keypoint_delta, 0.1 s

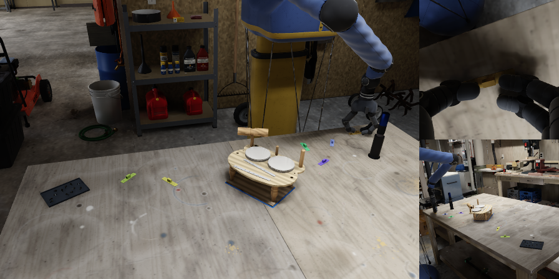R 710 785 1433, 0 100 0, 99 0 -15, 23, tips 0 -24 159, 15 22 160, -15 22 160. Base. Camera 793, 0 50 87, 100 0 0

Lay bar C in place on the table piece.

R499502500505500499493500501t500505500i500497500m500496500
